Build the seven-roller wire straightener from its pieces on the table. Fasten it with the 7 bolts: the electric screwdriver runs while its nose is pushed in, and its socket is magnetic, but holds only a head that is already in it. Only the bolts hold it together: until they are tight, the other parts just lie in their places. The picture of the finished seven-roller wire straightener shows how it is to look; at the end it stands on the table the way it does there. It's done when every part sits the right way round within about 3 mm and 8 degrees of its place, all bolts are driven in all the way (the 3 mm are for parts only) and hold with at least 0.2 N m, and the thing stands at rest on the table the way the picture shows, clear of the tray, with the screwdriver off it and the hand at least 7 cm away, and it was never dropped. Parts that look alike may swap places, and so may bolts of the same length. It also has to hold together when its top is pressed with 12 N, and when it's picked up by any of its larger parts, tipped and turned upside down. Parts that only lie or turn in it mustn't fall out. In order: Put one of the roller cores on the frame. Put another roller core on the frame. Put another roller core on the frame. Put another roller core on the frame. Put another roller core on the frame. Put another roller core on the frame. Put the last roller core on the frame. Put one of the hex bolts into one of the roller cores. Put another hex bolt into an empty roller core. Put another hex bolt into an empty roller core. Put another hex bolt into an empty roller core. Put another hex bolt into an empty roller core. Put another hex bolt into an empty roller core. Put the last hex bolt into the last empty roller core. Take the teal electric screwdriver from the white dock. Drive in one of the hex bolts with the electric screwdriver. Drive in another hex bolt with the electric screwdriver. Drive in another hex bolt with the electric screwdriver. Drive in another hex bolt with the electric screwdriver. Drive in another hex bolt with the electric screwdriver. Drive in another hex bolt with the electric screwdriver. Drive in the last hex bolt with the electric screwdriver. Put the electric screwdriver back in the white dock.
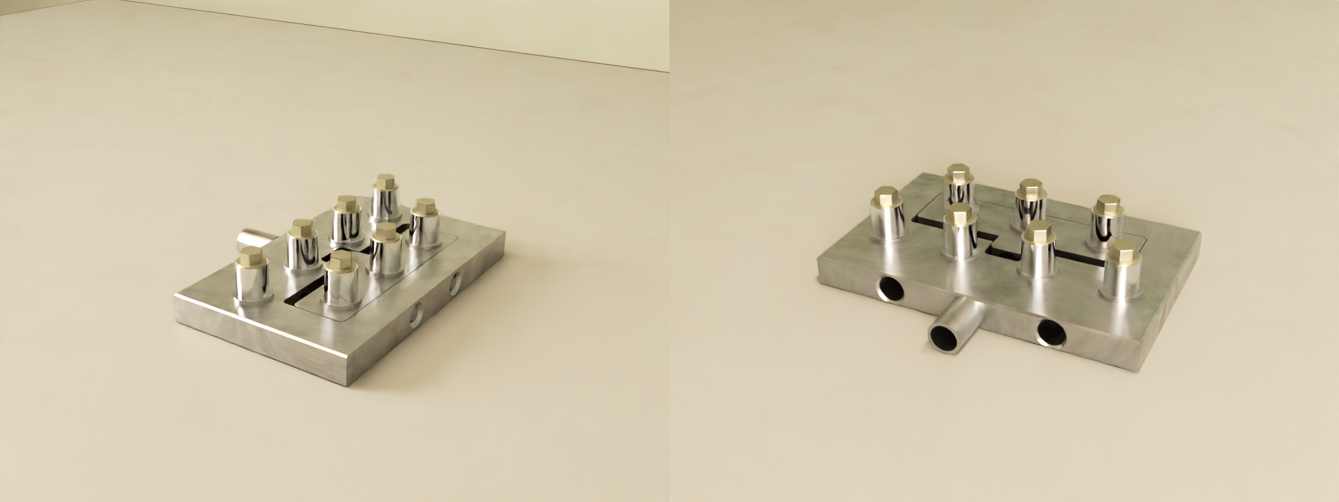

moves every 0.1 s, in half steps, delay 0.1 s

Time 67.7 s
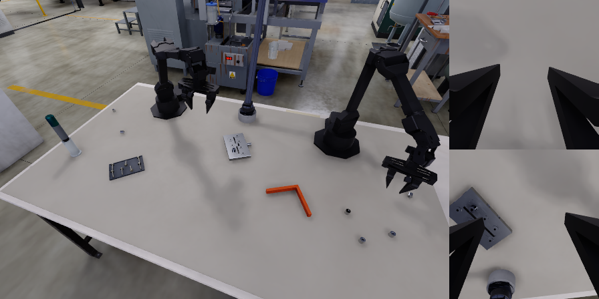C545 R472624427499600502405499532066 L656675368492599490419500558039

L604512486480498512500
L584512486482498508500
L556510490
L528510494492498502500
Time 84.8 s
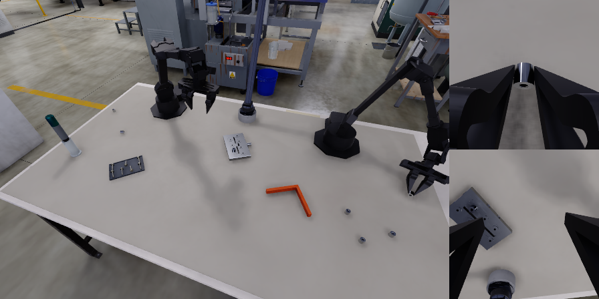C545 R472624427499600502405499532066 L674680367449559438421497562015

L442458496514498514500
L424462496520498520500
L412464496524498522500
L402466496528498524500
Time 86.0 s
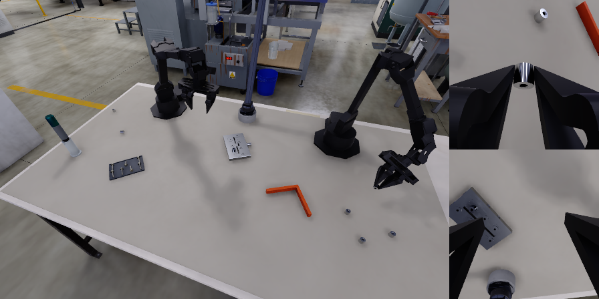C545 R472624427499600502405499532066 L631669369430564467428443540015

L370482544536516510500
L366484550536520508500
L364486554536524506500
L364488554536526502500
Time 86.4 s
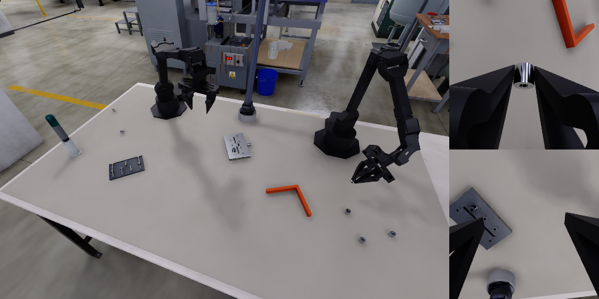C545 R472624427499600502405499532066 L611668376425565487435431532015

L364486550534530498500
L364484552532532494500
L364482550530534492500
L370482552528532490500
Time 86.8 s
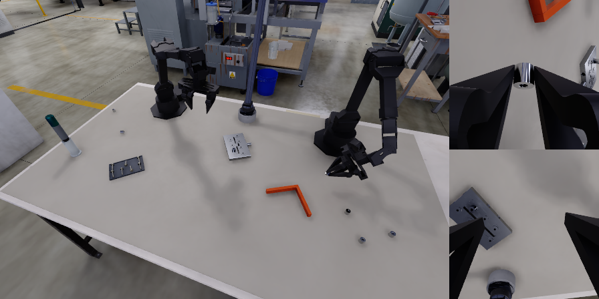C545 R472624427499600502405499532066 L591668386426566513438426526015

L376486556530528488500
L390488562530522484500
L402488568530518482500
L418484576530514478500
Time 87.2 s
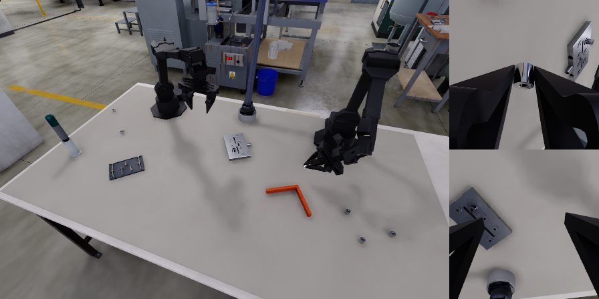C545 R472624427499600502405499532066 L575667394434568532435427521015

R500482502 L428482582528510476500
L436488588528508472500
L440494594528508470500
L440494596526508470500
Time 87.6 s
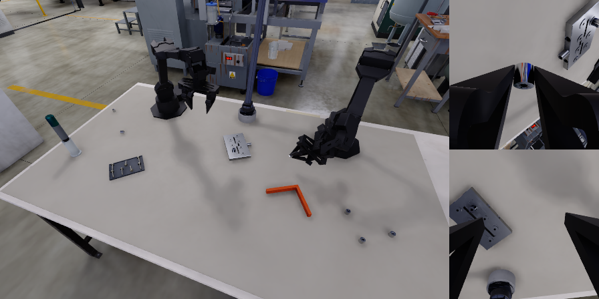C545 R472624427499600502405499532066 L563666410448570549424436510015

L438492598524508468500
L434490594520508466500
L428490592516508466500
L418492586514506464500
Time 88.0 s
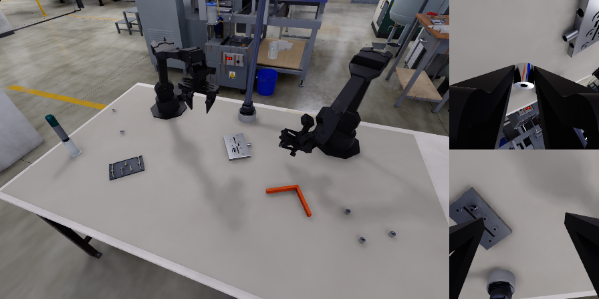C545 R472624427499600502405499532066 L556667424462571559414450504015

L410494582510502464500
L396496574508498464500
L386498568504494464500
L376500562502490466500
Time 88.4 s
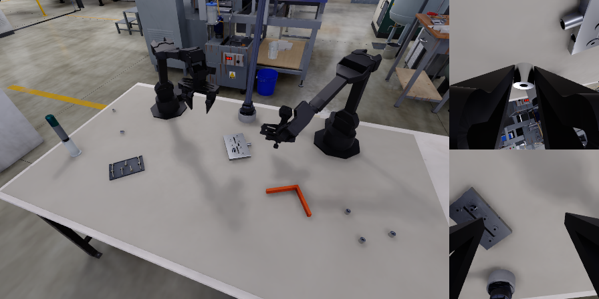C545 R472624427499600502405499532066 L543667437478573564404471501015

L372500560500486468500
L374504558500482472500
L380506556498480476500
L394510550498482480500
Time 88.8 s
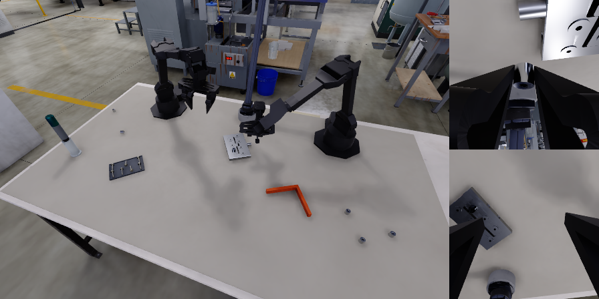C545 R472624427499600502405499532066 L525670446487576564401491491015

L408512544498484486500
L430512532498488494500
L450510522500490498500
L470508512
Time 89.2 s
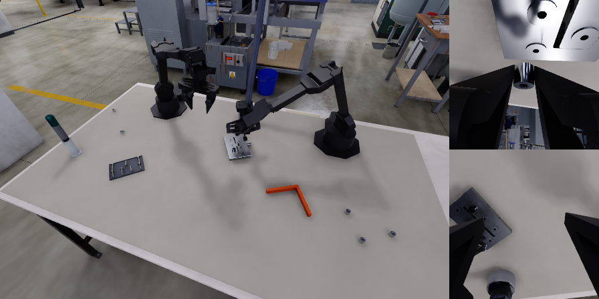C545 R472624427499600502405499532066 L513674452490578562402502482015

L486506508500498502500
L492500506
hold
hold
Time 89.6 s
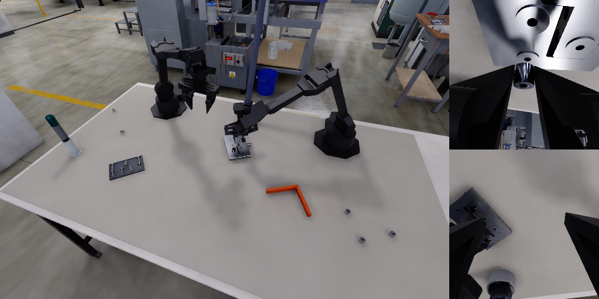C545 R472624427499600502405499532066 L511677453490578562402503480015

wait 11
L492490508
L488494508
L484496508
L482494508
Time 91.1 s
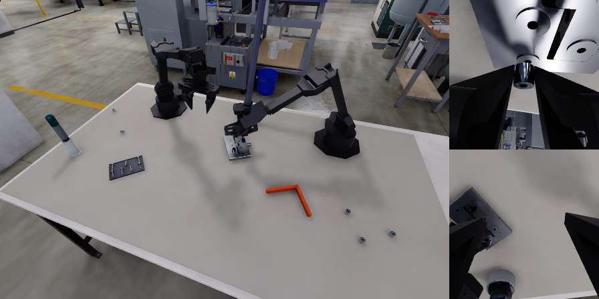C545 R472624427499600502405499532066 L511678453490578562402503480015

L484490506
L490490506
L494488506
hold
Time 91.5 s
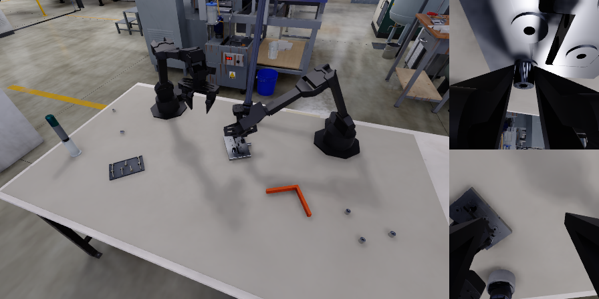C545 R472624427499600502405499532066 L511679453490578562402503481015

L498488506502502504515
L498488506500502502511
hold
hold
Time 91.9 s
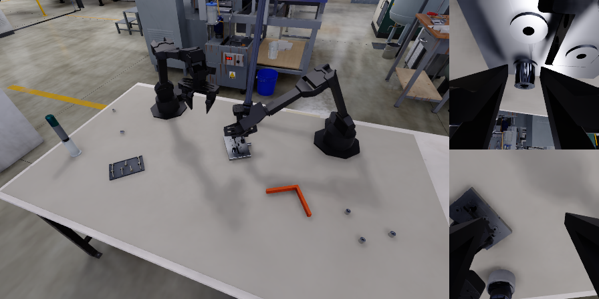C545 R472624427499600502405499532066 L511679453490578562402503481026

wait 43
L492478504500500506500
L486464502500500508500
L484452500498500510500
L484444498
L488438492498498510500
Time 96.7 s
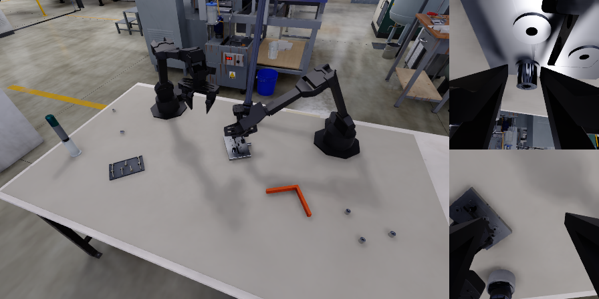C545 R472624427499600502405499532066 L511679454491578562402504481026

L502436484496496508500
L518438468494494506517
L536440450492492504500
L556444430488488504500
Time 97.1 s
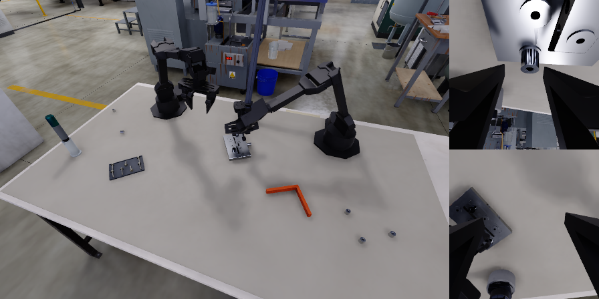C545 R472624427499600502405499532066 L513674452490579561402503480036

L572448416484486504500
L582450406482484506500
L588456398480482506500
L590460394478480506500
